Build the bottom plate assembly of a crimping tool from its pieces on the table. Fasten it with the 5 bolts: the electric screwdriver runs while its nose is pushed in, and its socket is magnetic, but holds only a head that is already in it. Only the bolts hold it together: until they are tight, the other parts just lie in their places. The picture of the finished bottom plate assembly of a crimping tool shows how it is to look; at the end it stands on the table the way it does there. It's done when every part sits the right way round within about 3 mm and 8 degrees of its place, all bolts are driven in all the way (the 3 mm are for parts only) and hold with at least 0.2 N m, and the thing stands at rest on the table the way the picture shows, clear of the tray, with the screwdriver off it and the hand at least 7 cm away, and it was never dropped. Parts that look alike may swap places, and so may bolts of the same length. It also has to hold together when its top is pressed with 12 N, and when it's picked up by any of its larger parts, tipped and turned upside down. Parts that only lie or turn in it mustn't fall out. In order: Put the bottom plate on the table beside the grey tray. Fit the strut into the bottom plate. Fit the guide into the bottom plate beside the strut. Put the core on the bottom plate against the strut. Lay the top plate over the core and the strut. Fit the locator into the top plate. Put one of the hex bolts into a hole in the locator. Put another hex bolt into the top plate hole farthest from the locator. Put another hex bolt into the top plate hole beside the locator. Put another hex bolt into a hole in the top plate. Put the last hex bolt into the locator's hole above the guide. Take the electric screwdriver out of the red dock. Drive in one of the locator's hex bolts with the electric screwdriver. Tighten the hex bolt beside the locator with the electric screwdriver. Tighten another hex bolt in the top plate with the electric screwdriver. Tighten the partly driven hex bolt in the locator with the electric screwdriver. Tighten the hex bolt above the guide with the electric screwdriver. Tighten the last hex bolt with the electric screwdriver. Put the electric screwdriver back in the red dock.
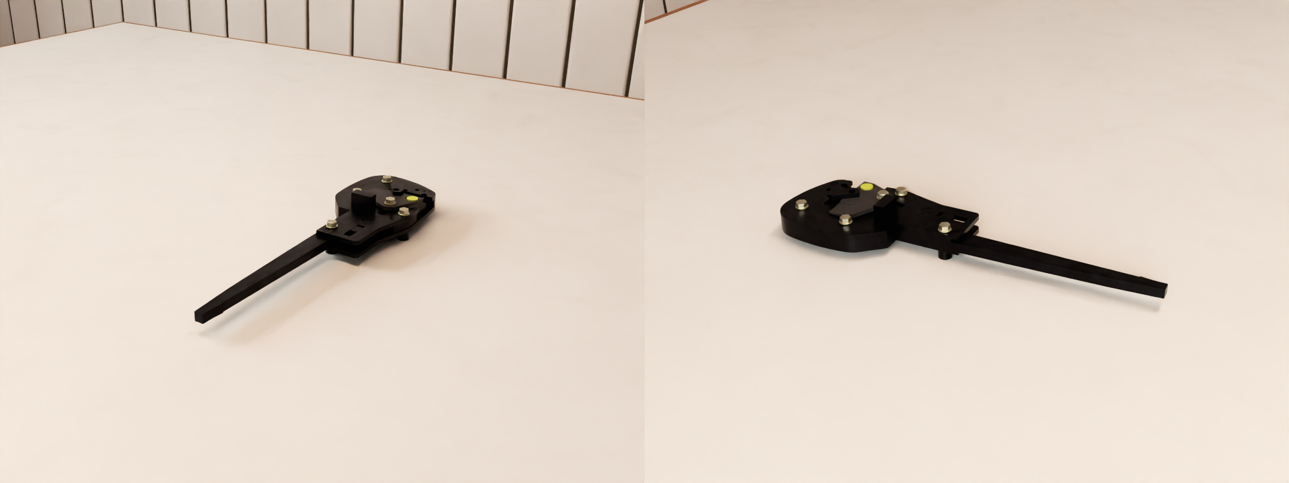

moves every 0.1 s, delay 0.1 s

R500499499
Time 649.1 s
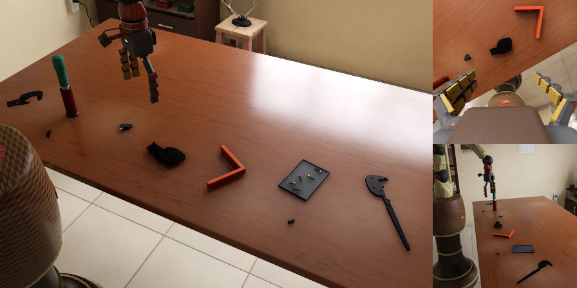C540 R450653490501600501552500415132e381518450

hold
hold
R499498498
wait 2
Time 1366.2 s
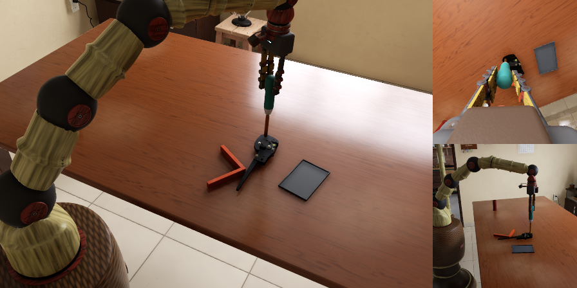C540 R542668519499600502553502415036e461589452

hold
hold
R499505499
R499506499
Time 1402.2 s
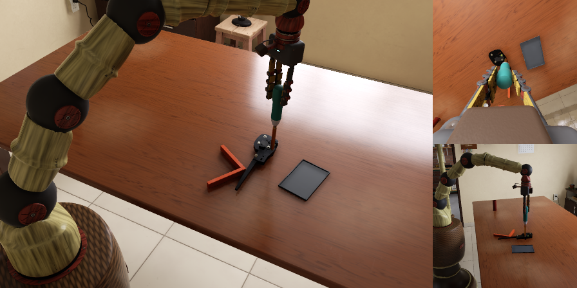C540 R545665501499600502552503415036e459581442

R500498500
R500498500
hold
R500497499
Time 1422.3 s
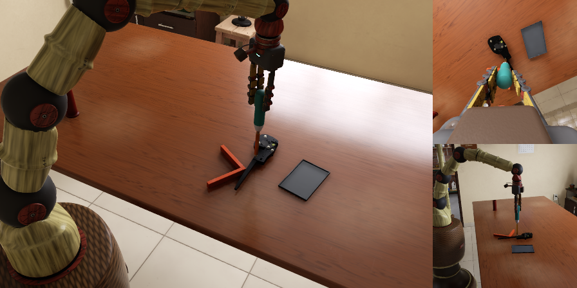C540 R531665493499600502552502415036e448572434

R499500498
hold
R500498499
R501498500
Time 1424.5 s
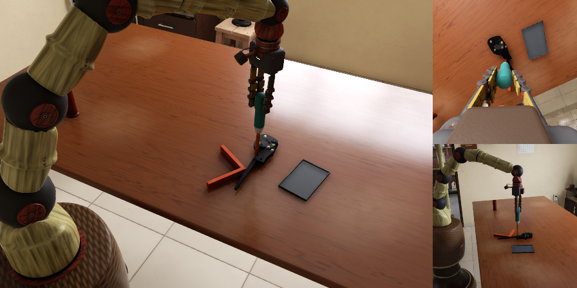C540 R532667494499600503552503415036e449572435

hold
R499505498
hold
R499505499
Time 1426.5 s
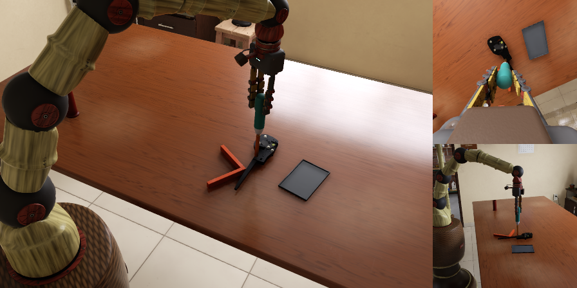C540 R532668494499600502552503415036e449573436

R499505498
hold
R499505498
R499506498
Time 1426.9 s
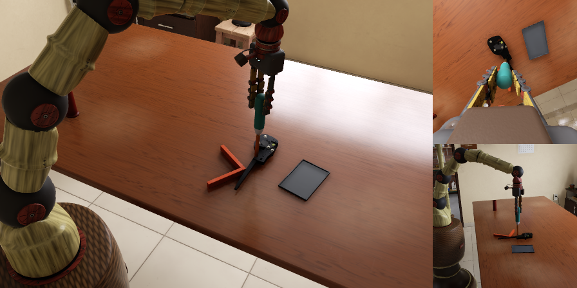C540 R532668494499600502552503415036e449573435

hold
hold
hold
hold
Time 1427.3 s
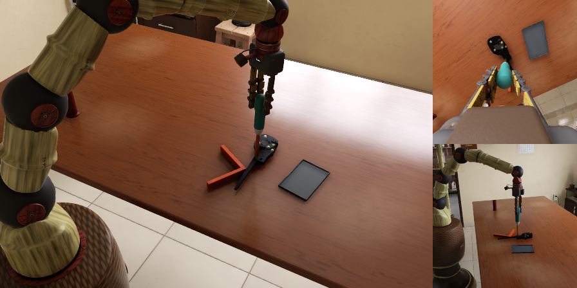C540 R532668494499600503552503415036e449573435

hold
R499506498
hold
hold
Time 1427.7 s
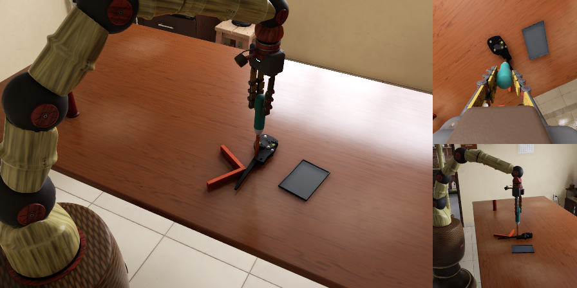C540 R532668494499600503552503415036e449573435

hold
hold
hold
R499506499
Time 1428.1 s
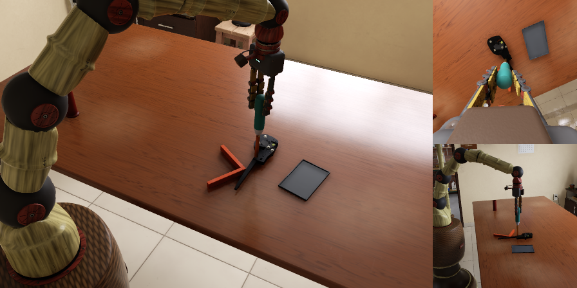C540 R532669494499600503552503415036e449573435

hold
hold
hold
hold
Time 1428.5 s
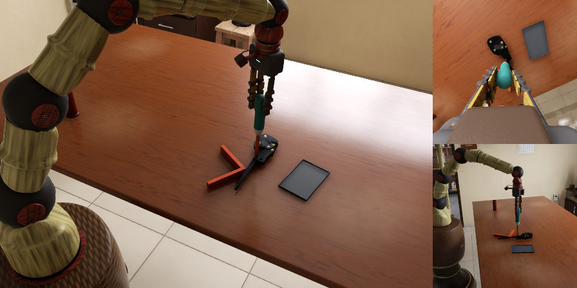C540 R532669494499600502552502415036e449573436

R499506498
hold
hold
hold
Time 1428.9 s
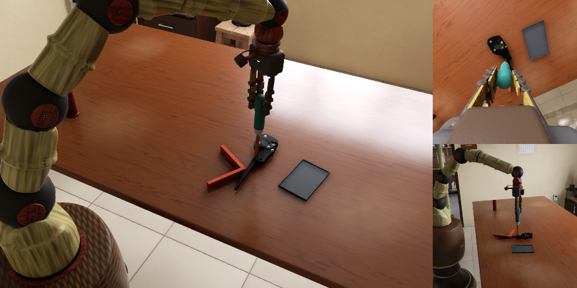C540 R532669494499600502552502415036e449573436

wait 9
R500504498500500501500
R502501499499500502500
R503498500499500503500
R503495500499500503500
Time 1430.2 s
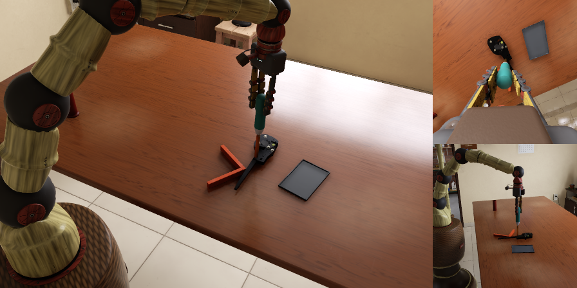C540 R533668494497600502552503415036e451574437

R501492499499500502500
R499490498
R498488498
hold
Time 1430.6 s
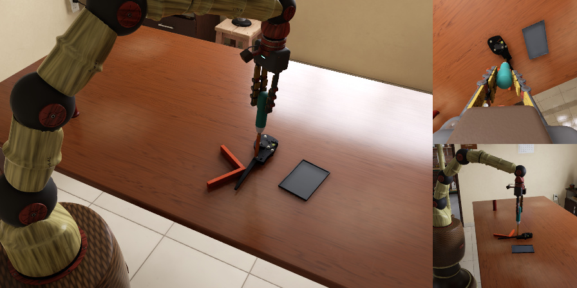C540 R533665494495600501552503415036e452574437

hold
hold
hold
hold
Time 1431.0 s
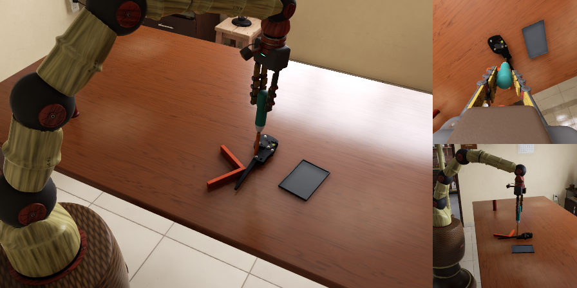C540 R534666495495600500552503415036e452575437

hold
hold
hold
hold
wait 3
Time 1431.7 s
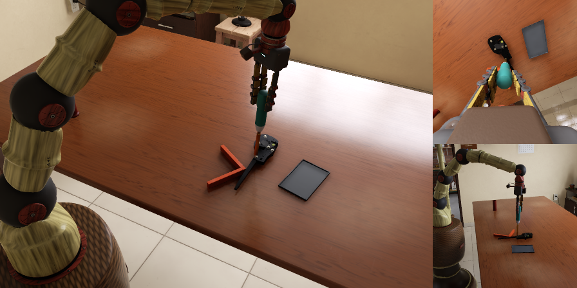C540 R534665495495600501552503415036e452575437

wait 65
R500495499
R499492499
R492488501
R484486505
R471485510
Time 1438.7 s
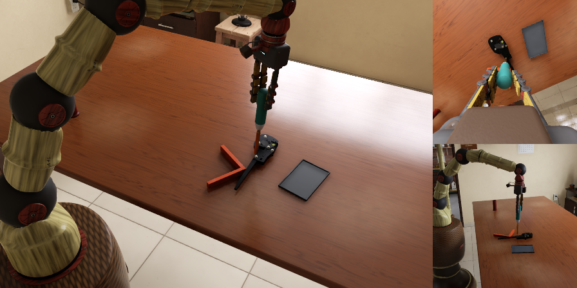C540 R532663495495600501552503415036e449573437

R461486514
R453488516
R450489518
R449490518
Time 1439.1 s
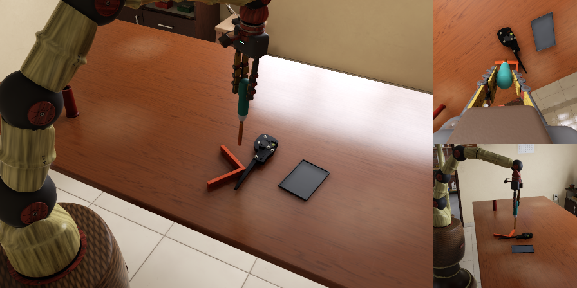C540 R515659502496600500552502415036e438567436

R449491518
R449490518501500500500
R449490519
R449489519
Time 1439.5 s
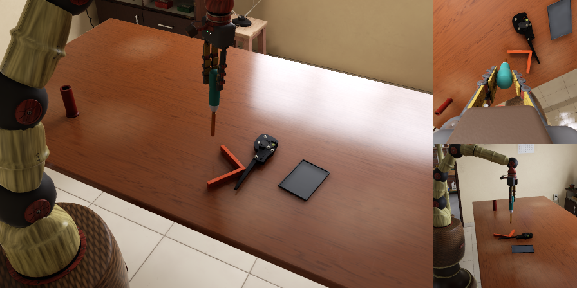C540 R494656510497600501552502415036e427563434

R448490519
R448490519
R448491518
R449490519501500500500
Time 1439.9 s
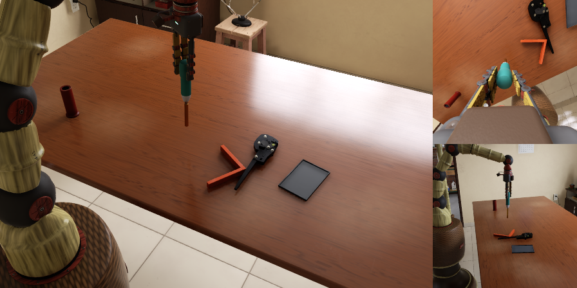C540 R473653518497600501552502415036e418560433

R449490519
R448489519
R448490519
R449490519
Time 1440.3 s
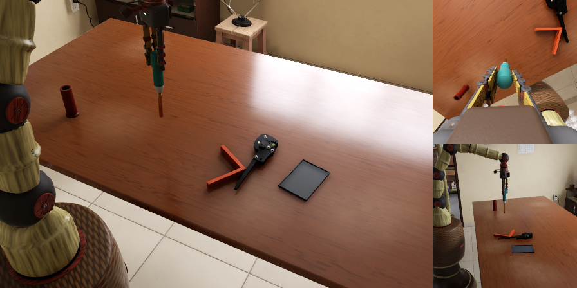C540 R451650527498600501552502415036e411559433

R449490518
R448489518501500500500
R448489519
R448490519
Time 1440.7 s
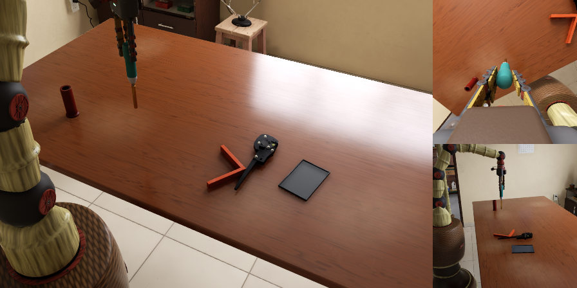C540 R430646535498600501552502415036e405559435

R449490519
R450490519
R450490519
R449491518501500500500
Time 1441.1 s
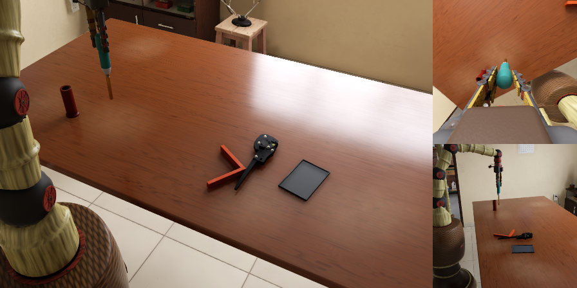C540 R409643543498600501552502415036e400560440

R448490519
R448490519
R448491518
R452492517
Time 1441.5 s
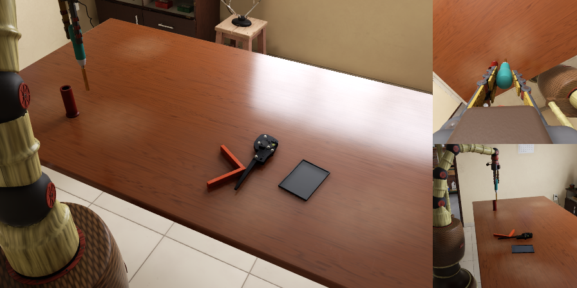C540 R387640552499600501552502415036e393563448

R457492515
R468493511
R479494506
R489495502
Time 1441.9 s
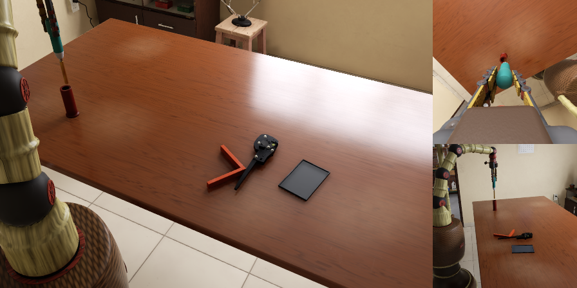C540 R371639558499600502552502415036e388566454

R496496500501500500500
hold
hold
hold
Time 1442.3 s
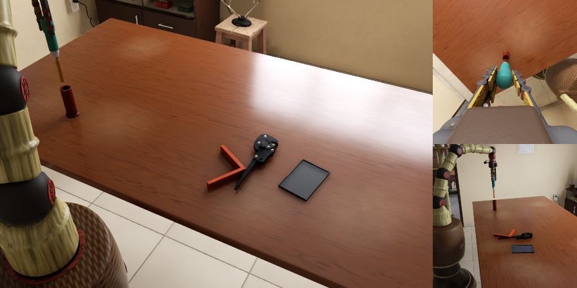C540 R369638559499600502552503415036e388566454

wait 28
R500499498
R501501498
R502506498
R502511499
R501519499
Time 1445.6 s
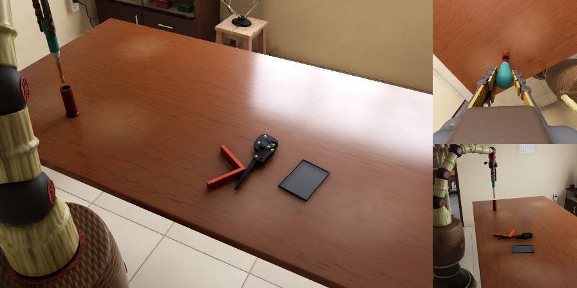C540 R370641559499600502552503415036e388567454

R501527498
R500532498
R500532498
R500529498
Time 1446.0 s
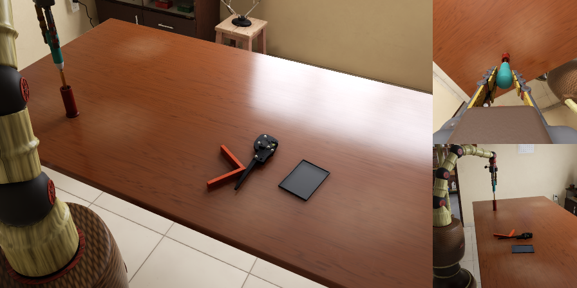C540 R370653559499600502552502415036e388568456

R500524498
R500518498
R500515498
R500513498
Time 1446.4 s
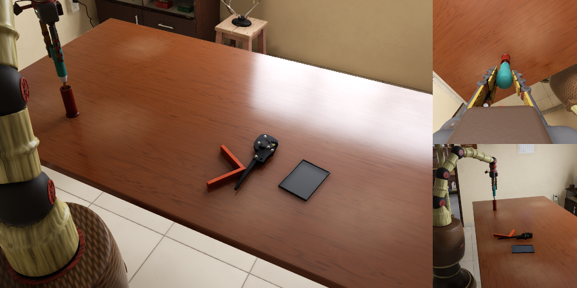C540 R370664559499600502552503415036e388570457

R499512498
R499509499
R500507499
R500504499
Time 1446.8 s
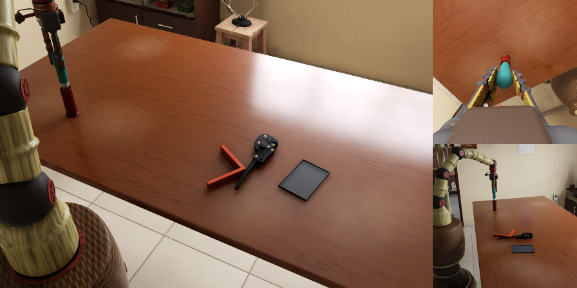C540 R370670559499600502552503415036e387571459

R500503498
R500501498
R500500498
R500499499500500499500
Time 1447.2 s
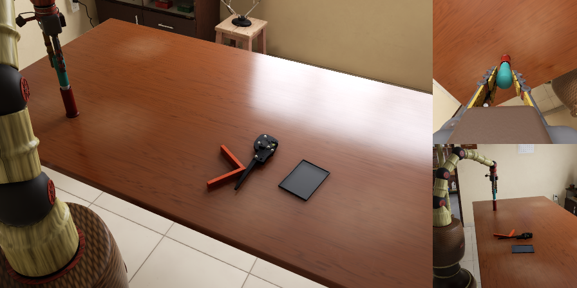C540 R370671559498600502552503415036e387571459

R500499499
hold
hold
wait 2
R501500498500500499522
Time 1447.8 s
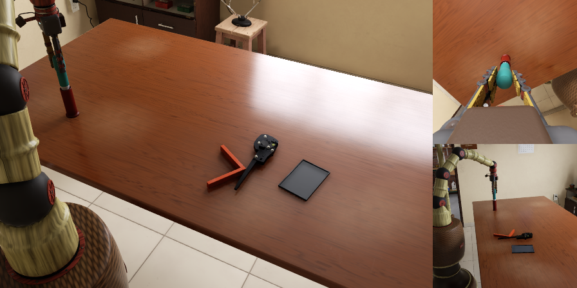C540 R370672559498600502552502415036e387572459

hold
hold
hold
hold
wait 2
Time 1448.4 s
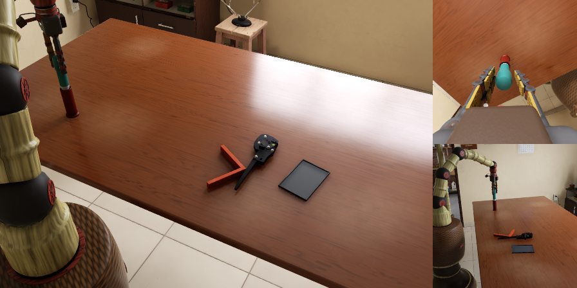C540 R370672559499600502552502415058e387572459

hold
hold
R499498499
hold
hold
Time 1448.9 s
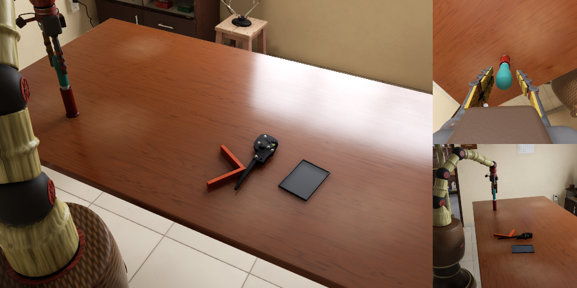C540 R370672559499600502552502415058e387572459

hold
hold
R500496498
R500493498
R500486499
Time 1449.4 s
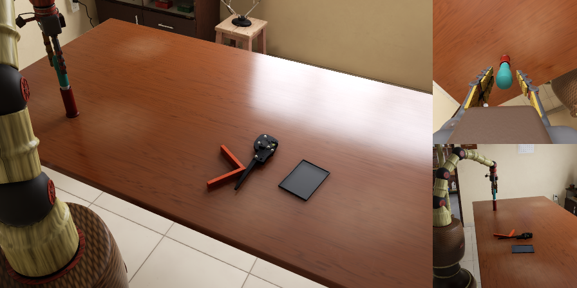C540 R370671559499600502552502415058e387571459

R500476499
R500467499
R500463499
R500463499
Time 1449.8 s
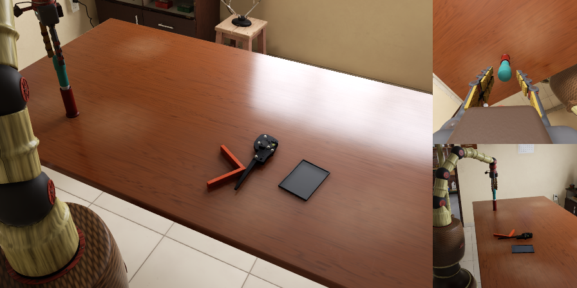C540 R370660559499600502552502415058e388569457

R500464499
R499469499
R499478498
R500487498
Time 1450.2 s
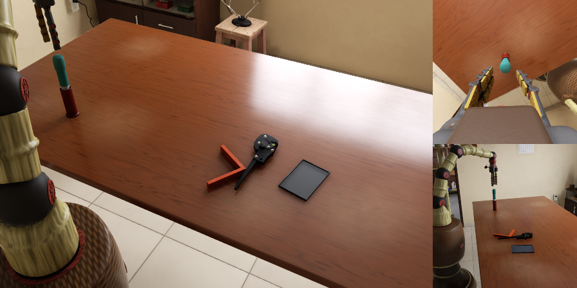C540 R370648559499600502552502415058e388568455

R500494498
hold
hold
hold
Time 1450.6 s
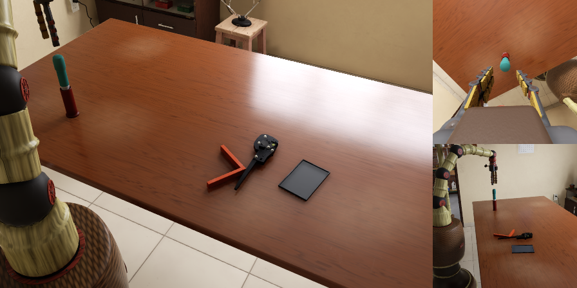C540 R370647559499600502552502415058e388567455

hold
hold
hold
hold
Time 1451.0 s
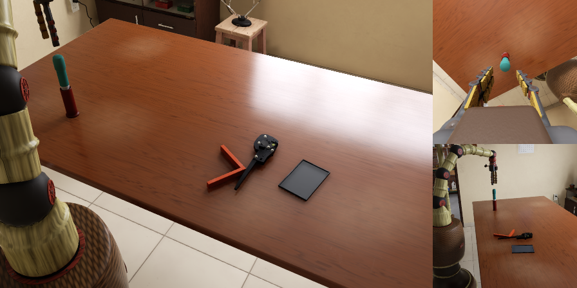C540 R370647559499600502552502415058e388567455

hold
hold
hold
hold
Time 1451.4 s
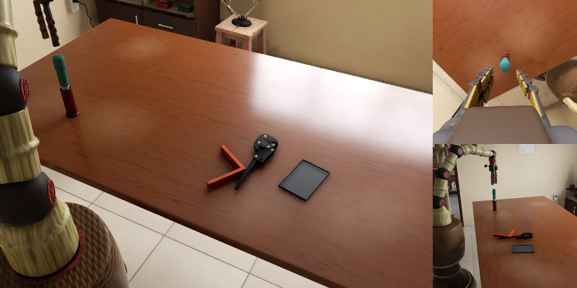C540 R370647559499600502552502415058e388567455

done
